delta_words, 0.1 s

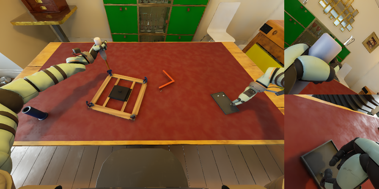R 560 510 266, 6 100 4, -87 7 -49, 2, tips 15 29 91, 15 50 92, 6 37 62. L -184 296 517, 99 -8 15, 16 7 -99, 0, tips 30 -55 85, 16 -29 61, 5 -28 60. Base. Head 0 46. Camera 538, 0 84 54, 100 0 0

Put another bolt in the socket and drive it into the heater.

R left 1 up 8 ccw 1 close 1t500500500i500500500m500500500 L right 0 tipaway 0t499494496i502492484m499490487 B500500500 E499500
